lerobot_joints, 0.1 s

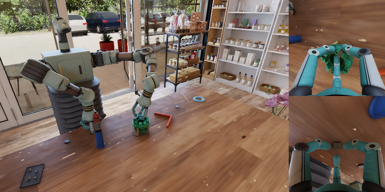R joints 107 3 -132 116 -106 54 -9, 373 -13 788, 1 0 -100, 21 -98 0, 37, tips 0 -26 132, 23 13 133, -24 14 132. L joints 102 44 -119 87 -82 83 128, 500 246 859, -20 -29 -94, -53 83 -15, 23, tips 0 23 147, 12 -7 144, -19 -11 147. Torso joints 304. Base. Camera 1252 -254 1460, -72 52 -46, 59 81 -1
{"right_j1.pos": 107.5, "right_j2.pos": 3.2, "right_j3.pos": -132.0, "right_j4.pos": 116.4, "right_j5.pos": -105.5, "right_j6.pos": 53.6, "right_j7.pos": -8.9, "right_grip.pos": 26, "right_thumb_x.pos": 0.0, "right_thumb_y.pos": -26.4, "right_thumb_z.pos": 132.3, "right_index_x.pos": 22.9, "right_index_y.pos": 13.0, "right_index_z.pos": 132.5, "right_middle_x.pos": -23.6, "right_middle_y.pos": 13.7, "right_middle_z.pos": 132.3, "left_j1.pos": 101.9, "left_j2.pos": 44.4, "left_j3.pos": -119.0, "left_j4.pos": 86.6, "left_j5.pos": -81.8, "left_j6.pos": 82.9, "left_j7.pos": 128.2, "left_grip.pos": 17, "left_thumb_x.pos": 0.0, "left_thumb_y.pos": 23.1, "left_thumb_z.pos": 147.0, "left_index_x.pos": 11.9, "left_index_y.pos": -7.2, "left_index_z.pos": 144.1, "left_middle_x.pos": -19.1, "left_middle_y.pos": -11.2, "left_middle_z.pos": 146.8, "t1.pos": 304.2, "forward.pos": 0.0, "left.pos": 0.0, "turn_left.pos": 0.0}

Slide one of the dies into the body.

{"right_j1.pos": 107.5, "right_j2.pos": 3.1, "right_j3.pos": -131.9, "right_j4.pos": 116.4, "right_j5.pos": -105.6, "right_j6.pos": 53.6, "right_j7.pos": -8.8, "right_grip.pos": 26, "right_thumb_x.pos": 0.0, "right_thumb_y.pos": -25.8, "right_thumb_z.pos": 132.4, "right_index_x.pos": 23.0, "right_index_y.pos": 13.0, "right_index_z.pos": 132.4, "right_middle_x.pos": -23.7, "right_middle_y.pos": 13.7, "right_middle_z.pos": 132.2, "left_j1.pos": 102.4, "left_j2.pos": 47.8, "left_j3.pos": -118.0, "left_j4.pos": 91.4, "left_j5.pos": -83.6, "left_j6.pos": 77.9, "left_j7.pos": 132.6, "left_grip.pos": 16, "left_thumb_x.pos": 0.0, "left_thumb_y.pos": 23.1, "left_thumb_z.pos": 146.9, "left_index_x.pos": 12.2, "left_index_y.pos": -7.4, "left_index_z.pos": 144.2, "left_middle_x.pos": -18.8, "left_middle_y.pos": -11.3, "left_middle_z.pos": 146.6, "t1.pos": 304.3, "forward.pos": 0.0, "left.pos": 0.0, "turn_left.pos": 0.0}
